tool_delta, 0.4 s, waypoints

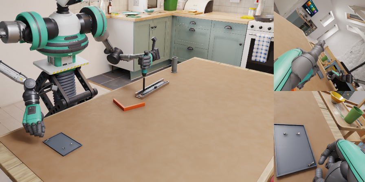R -399 629 937, 16 99 2, 16 0 -99, 1, tips 18 35 107, 18 59 108, 7 44 74, -10 40 66, -21 39 60. L -7 425 1398, -90 -2 -44, -44 1 90, 0, tips 65 -96 79, 21 -45 81, 5 -43 81, -11 -37 77, -29 -51 77. Base. Camera 658, 0 41 91, 100 -1 0

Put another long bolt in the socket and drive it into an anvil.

R501500500500500500499t500500500i500500500m500500500r500500500l500500500 L495500499500501500500t500500500i500500498m500500496r500499496l500500500
